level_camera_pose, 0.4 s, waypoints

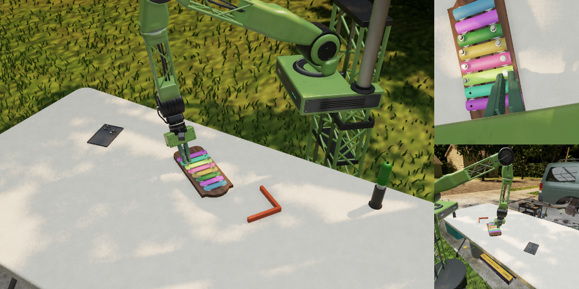R -105 1093 1370, 25 90 -36, -87 5 -49, 8. Base. Camera 1123, 1 59 81, 100 -1 0
R474773592525590464413505451008 B500500500

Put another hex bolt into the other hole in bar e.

R474774593525590465413505451000
